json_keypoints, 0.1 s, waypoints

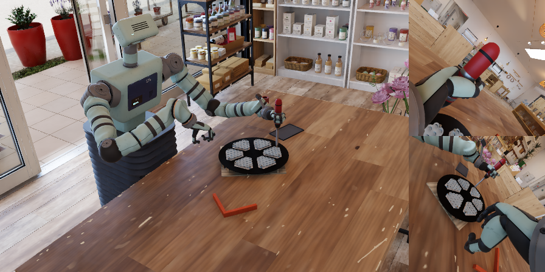R 503 -59 165, 0 0 -100, 64 77 0, 18, tips 14 18 91, 14 60 92, 5 36 62. L 687 202 192, 34 -94 4, -94 -34 -2, 0, tips 30 -55 85, 17 -30 60, 5 -29 59. Base. Camera 1446 -1197 1007, -56 68 -48, 79 60 -7
{"right": {"points": [503.2, -59.0, 285.4, 491.4, -73.3, 165.3, 515.6, -44.1, 165.4], "thumb": [13.8, 17.9, 90.7], "index": [14.1, 60.3, 91.8], "middle": [5.4, 36.5, 62.4]}, "left": {"points": [647.1, 314.5, 187.3, 678.0, 198.2, 191.6, 696.9, 204.9, 192.0], "thumb": [30.1, -55.1, 85.2], "index": [16.5, -29.9, 59.6], "middle": [4.8, -29.0, 59.0]}, "base": [0.0, 0.0, 0.000]}

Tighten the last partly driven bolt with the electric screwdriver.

{"right": {"points": [503.2, -58.5, 285.4, 491.5, -72.7, 165.3, 515.4, -43.8, 165.4], "thumb": [13.5, 17.6, 90.5], "middle": [5.4, 36.6, 61.6]}, "left": {"points": [647.2, 314.9, 185.0, 678.3, 198.7, 189.2, 697.1, 205.4, 189.5], "thumb": [29.1, -59.1, 83.0], "index": [18.6, -37.7, 46.5], "middle": [4.5, -37.9, 47.8]}, "base": [0.6, -0.7, 0.000]}
